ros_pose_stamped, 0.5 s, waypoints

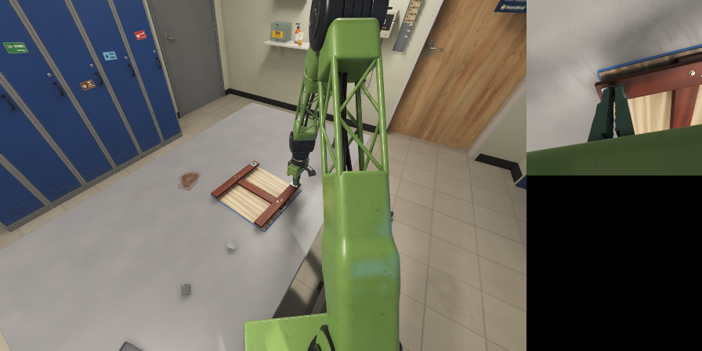R 727 -31 40, 0 0 -100, -74 68 0, 6. Base. Head -5 42. Camera 23 187 748, 74 -7 -67, -9 -100 0
pose: {position: {x: 0.7270, y: -0.0306, z: 0.0396}, orientation: {x: 0.403, y: -0.915, z: 0.000, w: 0.003}}
gripper: {position: 0.0060}
base: {forward: 0.0000, left: 0.0000, turn_left: 0.000}
head: {pan: -0.089, tilt: 0.733}

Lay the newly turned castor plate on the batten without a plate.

pose: {position: {x: 0.7325, y: -0.0325, z: 0.0298}, orientation: {x: 0.402, y: -0.915, z: 0.001, w: 0.002}}
gripper: {position: 0.0061}
base: {forward: -0.0001, left: 0.0001, turn_left: 0.000}
head: {pan: -0.086, tilt: 0.734}
